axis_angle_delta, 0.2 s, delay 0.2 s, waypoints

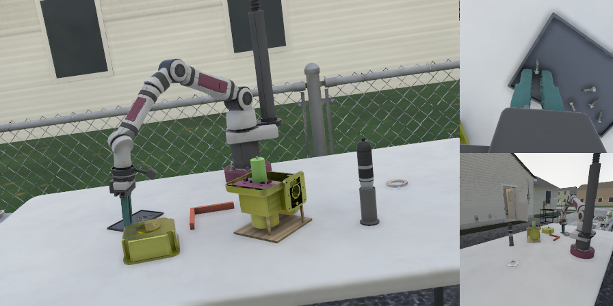R 352 -373 776, -1 -10 -99, -99 12 0, 10. Camera 1689 -28 1258, -97 -2 -23, 2 99 -14

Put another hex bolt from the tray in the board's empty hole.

position: 0.0 0.0 -0.1; gripper: 0.0
